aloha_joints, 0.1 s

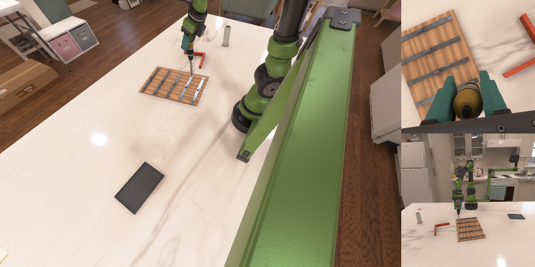R joints -27 4 -48 121 8 40 137, 384 -112 174, 41 -2 -91, -3 -100 1, 35. Camera 12 442 530, 24 -44 -87, -88 -48 0
[-0.466, 0.070, -0.841, 2.119, 0.138, 0.694, 2.398, 0.37]

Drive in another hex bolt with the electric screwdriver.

[-0.461, 0.074, -0.839, 2.126, 0.154, 0.684, 2.386, 0.26]
